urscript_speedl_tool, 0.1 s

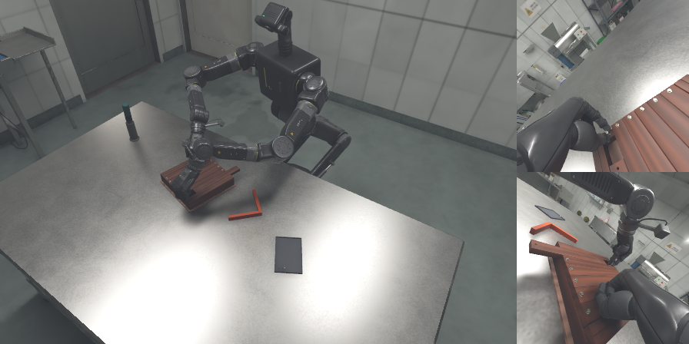R -253 1022 1148, -1 93 -36, -7 -36 -93, 0, tips 34 68 98, 21 43 63, 5 40 64, -10 38 59, -22 37 55. L -287 1005 943, 0 100 0, 75 0 66, 0, tips 12 -39 125, 21 -53 126, 6 -45 69, -10 -42 61, -22 -40 56. Base. Camera 1059, 0 68 73, 100 -1 0

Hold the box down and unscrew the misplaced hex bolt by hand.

speedl(in_tool([0.000, 0.000, 0.000, 0.00, 0.00, 0.00]), a=5) # right
rq_move(255) # right
set_thumb([0.000, 0.000, 0.000]) # right
set_index([0.000, 0.000, 0.000]) # right
set_middle([0.000, 0.000, 0.000]) # right
set_ring([0.000, 0.000, 0.000]) # right
set_little([0.000, 0.000, 0.000]) # right
speedl(in_tool([0.000, 0.000, 0.000, 0.00, 0.00, 0.00]), a=5) # left
rq_move(255) # left
set_thumb([0.006, -0.016, -0.010]) # left
set_index([0.000, 0.000, 0.000]) # left
set_middle([0.000, 0.000, 0.000]) # left
set_ring([0.000, 0.000, 0.000]) # left
set_little([0.000, 0.000, 0.000]) # left
set_base([0.000, 0.000, 0.00])
